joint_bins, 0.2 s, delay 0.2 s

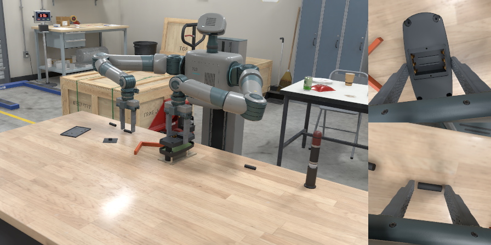R joints 92 59 -102 134 -97 82 -104, 437 -277 24, 0 0 -100, 0 100 0, 64. L joints 82 34 -75 113 -93 102 74, 546 135 98, 1 0 -100, 7 100 0, 89. Torso joints 580. Camera 1917 1129 730, -78 -54 -31, -58 81 3

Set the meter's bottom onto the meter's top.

128 128 128 128 128 128 128 128 127 128 127 128 127 127 128 159 128
